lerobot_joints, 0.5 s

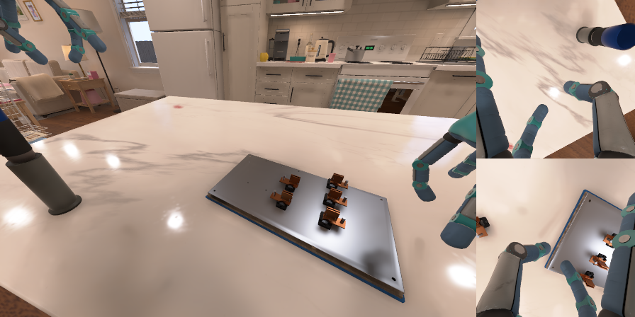R joints 76 73 -85 133 86 -71 32, 324 -249 96, -6 6 -100, 73 68 0, 22, tips 0 -18 123, 95 0 110, 0 18 123, -92 0 112. L joints 72 71 -49 104 -84 103 -141, 451 329 249, 0 0 -100, -99 17 0, 32, tips 0 23 123, 96 0 108, 0 -23 123, -95 0 110. Torso joints 403. Base. Camera 166 7 254, 83 7 -56, 8 -100 0
{"right_j1.pos": 76.0, "right_j2.pos": 73.2, "right_j3.pos": -84.7, "right_j4.pos": 132.9, "right_j5.pos": 86.2, "right_j6.pos": -70.6, "right_j7.pos": 32.3, "right_grip.pos": 17, "right_thumb_x.pos": 0.0, "right_thumb_y.pos": -17.6, "right_thumb_z.pos": 123.3, "right_index_x.pos": 95.0, "right_index_y.pos": 0.0, "right_index_z.pos": 109.7, "right_middle_x.pos": 0.0, "right_middle_y.pos": 17.7, "right_middle_z.pos": 123.0, "right_ring_x.pos": -92.1, "right_ring_y.pos": 0.0, "right_ring_z.pos": 112.1, "left_j1.pos": 71.7, "left_j2.pos": 71.5, "left_j3.pos": -49.1, "left_j4.pos": 104.2, "left_j5.pos": -84.0, "left_j6.pos": 103.4, "left_j7.pos": -140.7, "left_grip.pos": 26, "left_thumb_x.pos": 0.0, "left_thumb_y.pos": 22.7, "left_thumb_z.pos": 123.1, "left_index_x.pos": 96.1, "left_index_y.pos": 0.0, "left_index_z.pos": 108.5, "left_middle_x.pos": 0.0, "left_middle_y.pos": -23.1, "left_middle_z.pos": 123.0, "left_ring_x.pos": -95.0, "left_ring_y.pos": 0.0, "left_ring_z.pos": 109.7, "t1.pos": 403.2, "forward.pos": 0.0, "left.pos": 0.0, "turn_left.pos": 0.0}

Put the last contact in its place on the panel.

{"right_j1.pos": 74.1, "right_j2.pos": 82.1, "right_j3.pos": -85.6, "right_j4.pos": 132.0, "right_j5.pos": 89.8, "right_j6.pos": -72.2, "right_j7.pos": 77.3, "right_grip.pos": 18, "right_thumb_x.pos": 0.0, "right_thumb_y.pos": -18.0, "right_thumb_z.pos": 123.7, "right_index_x.pos": 96.9, "right_index_y.pos": 0.0, "right_index_z.pos": 108.7, "right_middle_x.pos": 0.0, "right_middle_y.pos": 18.1, "right_middle_z.pos": 123.6, "right_ring_x.pos": -96.0, "right_ring_y.pos": 0.0, "right_ring_z.pos": 108.2, "left_j1.pos": 71.9, "left_j2.pos": 71.5, "left_j3.pos": -49.1, "left_j4.pos": 104.2, "left_j5.pos": -84.0, "left_j6.pos": 103.5, "left_j7.pos": -140.7, "left_grip.pos": 26, "left_thumb_x.pos": 0.0, "left_thumb_y.pos": 22.6, "left_thumb_z.pos": 123.6, "left_index_x.pos": 95.8, "left_index_y.pos": 0.0, "left_index_z.pos": 108.8, "left_middle_x.pos": 0.0, "left_middle_y.pos": -23.0, "left_middle_z.pos": 122.9, "left_ring_x.pos": -96.4, "left_ring_y.pos": 0.0, "left_ring_z.pos": 108.4, "t1.pos": 402.0, "forward.pos": 0.0, "left.pos": 0.0, "turn_left.pos": 0.0}
